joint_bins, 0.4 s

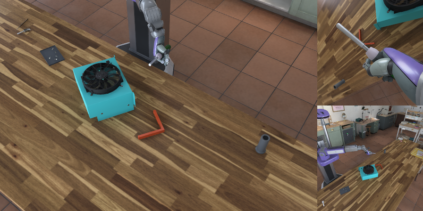R joints -51 93 189 9 -56 123, 532 677 266, 1 93 -36, 43 -33 -84, 0, tips 36 64 103, 19 32 75, 5 29 74, -8 26 69, -19 29 64. Torso joints 650. Base. Camera 1497 1298 1344, -52 -37 -77, -59 81 0

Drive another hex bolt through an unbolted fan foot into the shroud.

148 128 97 134 103 81 0 128 128 128 128 128 128 128 128 128 128 128 128 128 128 128 128 128 128 128
